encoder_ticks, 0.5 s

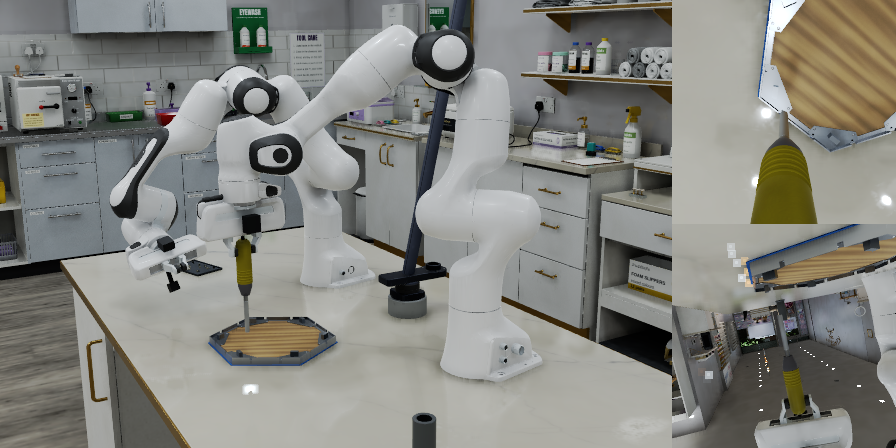R joints 13 31 -23 125 75 96 -146, 525 -239 141, -17 96 -21, -97 -13 20, 9. L joints -42 -12 74 134 14 51 -58, 477 91 259, 0 1 -100, -99 -17 0, 34. Camera 1062 1659 707, -45 -86 -23, -89 46 -2
2201,2401,1787,3467,2903,3140,385,9,1568,1916,2890,3567,2211,2627,1392,34

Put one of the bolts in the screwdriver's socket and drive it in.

2130,2357,1810,3506,2800,3048,618,10,1570,1915,2888,3566,2212,2629,1391,27
